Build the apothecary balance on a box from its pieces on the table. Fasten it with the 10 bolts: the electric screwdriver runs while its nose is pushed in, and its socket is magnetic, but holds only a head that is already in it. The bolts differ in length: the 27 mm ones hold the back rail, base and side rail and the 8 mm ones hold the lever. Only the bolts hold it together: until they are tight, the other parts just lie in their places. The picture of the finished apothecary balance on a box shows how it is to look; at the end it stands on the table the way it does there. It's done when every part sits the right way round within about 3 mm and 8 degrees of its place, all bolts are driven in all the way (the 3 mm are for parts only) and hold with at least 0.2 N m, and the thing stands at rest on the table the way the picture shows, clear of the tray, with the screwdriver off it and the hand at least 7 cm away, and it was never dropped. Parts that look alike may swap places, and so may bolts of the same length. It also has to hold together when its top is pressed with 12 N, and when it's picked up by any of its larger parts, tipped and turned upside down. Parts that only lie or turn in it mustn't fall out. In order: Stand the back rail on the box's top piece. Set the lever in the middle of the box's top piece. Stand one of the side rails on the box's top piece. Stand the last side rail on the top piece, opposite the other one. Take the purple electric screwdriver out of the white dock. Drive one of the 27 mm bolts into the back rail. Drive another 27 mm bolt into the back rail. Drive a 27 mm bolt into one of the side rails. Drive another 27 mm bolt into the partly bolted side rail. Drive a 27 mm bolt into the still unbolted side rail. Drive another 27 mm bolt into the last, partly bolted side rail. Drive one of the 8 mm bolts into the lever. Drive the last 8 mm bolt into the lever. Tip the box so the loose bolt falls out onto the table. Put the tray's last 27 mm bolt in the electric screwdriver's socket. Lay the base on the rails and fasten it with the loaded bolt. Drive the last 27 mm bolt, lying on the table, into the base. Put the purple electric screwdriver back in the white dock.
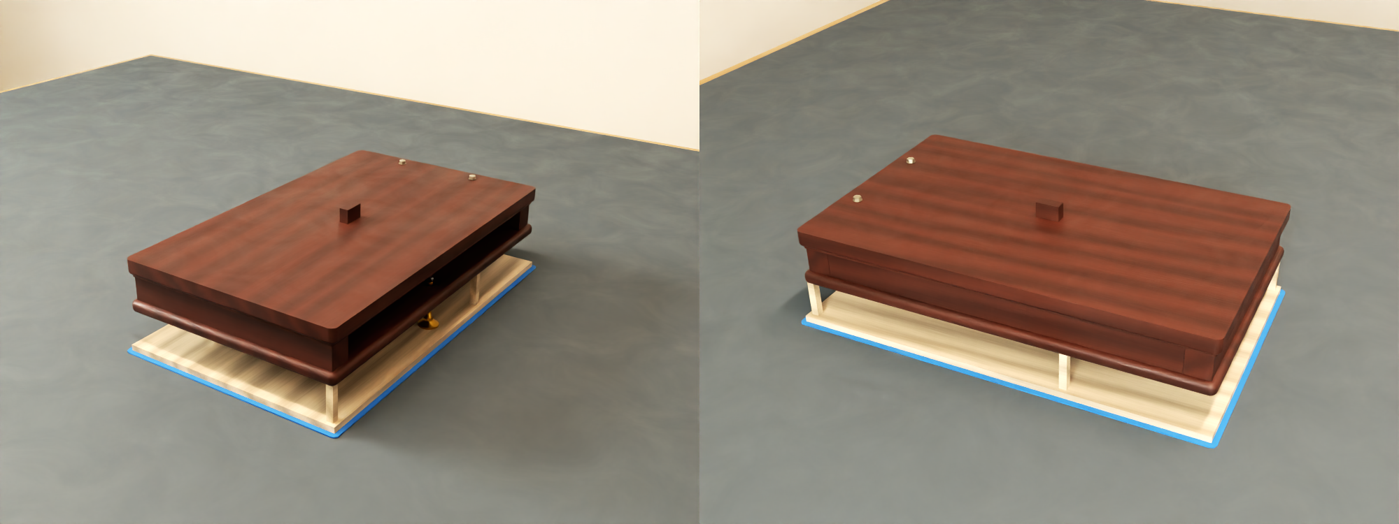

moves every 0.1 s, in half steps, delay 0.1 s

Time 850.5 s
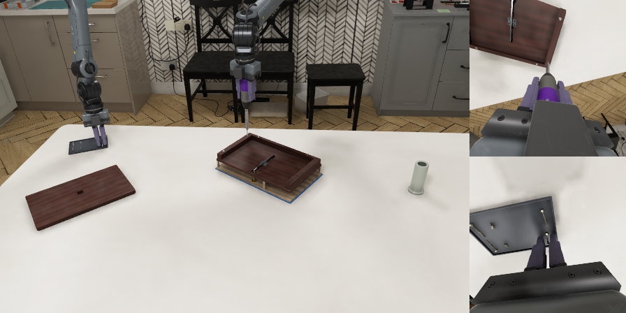C532 R360700593507597479596499529011e360557624 L503648575499600502417498556035e543572653

hold
hold
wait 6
L500502500
L500498500
L500494500
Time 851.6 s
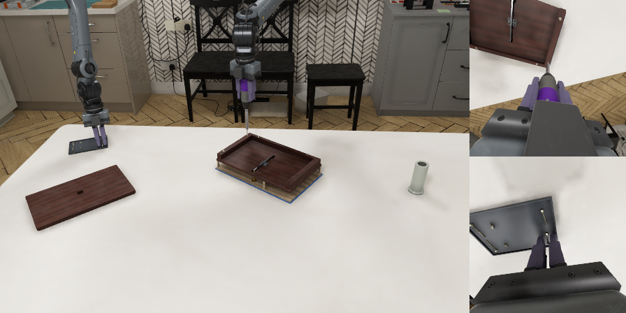C532 R360700593507597479596499529011e360557624 L503648575499600502417498556035e543572652

L502494499
L502494499
hold
hold
hold
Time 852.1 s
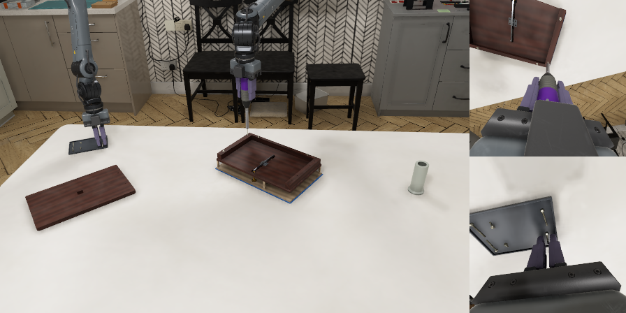C532 R360700593507597479596499529011e360557624 L503647575499600502417498556035e544572652

hold
hold
hold
hold
hold
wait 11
